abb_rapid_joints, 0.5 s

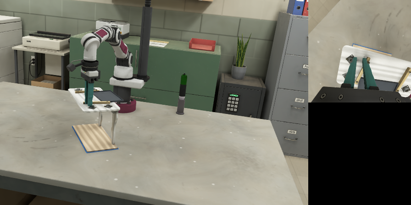R joints 0 52 44 -31 101 -167, 537 5 207, 0 0 -100, -70 -72 1, 17. Camera 1778 473 669, -94 -15 -32, -19 98 9
MoveAbsJ [-0.5,52.4,43.6,-31.2,101.4,-166.8], vmax, fine, tool0;
g_MoveTo 17.0;

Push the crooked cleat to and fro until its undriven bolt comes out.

MoveAbsJ [-0.4,52.3,43.8,-31.6,101.3,-168.1], vmax, fine, tool0;
g_MoveTo 28.0;
